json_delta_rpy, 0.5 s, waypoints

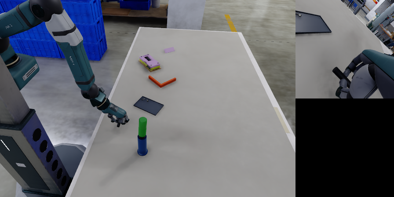R 27 -502 788, 0 0 -100, -10 -99 0, 2, tips 17 34 106, 18 57 108, 6 45 63. Base. Camera -622 -732 1551, 74 10 -66, 13 -99 0

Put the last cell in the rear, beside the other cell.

{"arm": {"position": {"x": 4.5, "y": -1.4, "z": 39.7}, "rotation": {"roll": 0.1, "pitch": 0.1, "yaw": 0.6}, "grip": 0.00, "thumb": {"thumb_x": 0.8, "thumb_y": 3.9, "thumb_z": -1.9}, "index": {"index_x": 1.0, "index_y": -7.1, "index_z": -4.1}, "middle": {"middle_x": 0.0, "middle_y": -0.8, "middle_z": 0.6}}}
